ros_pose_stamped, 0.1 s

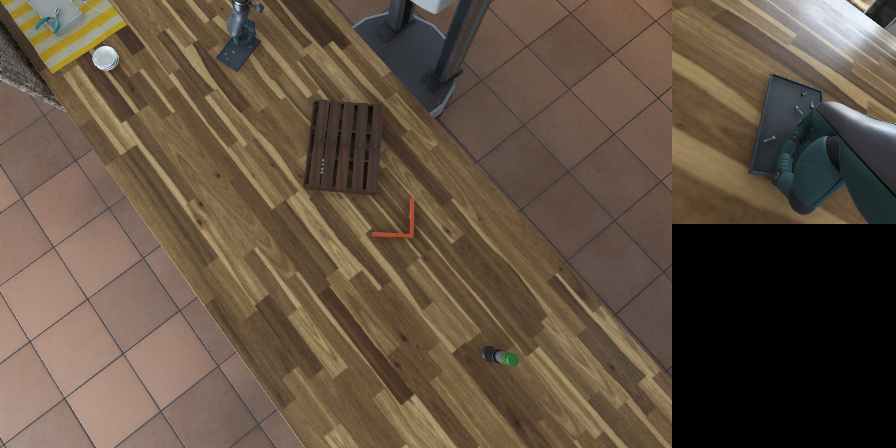R 586 -204 1, -25 16 -96, 97 -2 -25, 0, tips 18 42 103, 20 54 102, 7 33 72, -8 29 66, -17 31 58. Base. Camera 926 781 1434, -11 -17 -98, -79 61 -2
pose: {position: {x: 0.5860, y: -0.2044, z: 0.0015}, orientation: {x: -0.713, y: -0.685, z: 0.033, w: 0.146}}
gripper: {position: 0.0000}
thumb: {thumb_x: 0.0177, thumb_y: 0.0423, thumb_z: 0.1027}
index: {index_x: 0.0197, index_y: 0.0537, index_z: 0.1022}
middle: {middle_x: 0.0066, middle_y: 0.0327, middle_z: 0.0724}
ring: {ring_x: -0.0080, ring_y: 0.0290, ring_z: 0.0657}
little: {little_x: -0.0169, little_y: 0.0308, little_z: 0.0580}
base: {forward: 0.0000, left: 0.0000, turn_left: 0.000}

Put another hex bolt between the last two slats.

pose: {position: {x: 0.5860, y: -0.2035, z: 0.0096}, orientation: {x: -0.713, y: -0.685, z: 0.033, w: 0.146}}
thumb: {thumb_x: 0.0177, thumb_y: 0.0438, thumb_z: 0.1020}
index: {index_x: 0.0198, index_y: 0.0516, index_z: 0.1005}
middle: {middle_x: 0.0066, middle_y: 0.0327, middle_z: 0.0754}
ring: {ring_x: -0.0087, ring_y: 0.0298, ring_z: 0.0661}
little: {little_x: -0.0168, little_y: 0.0309, little_z: 0.0601}
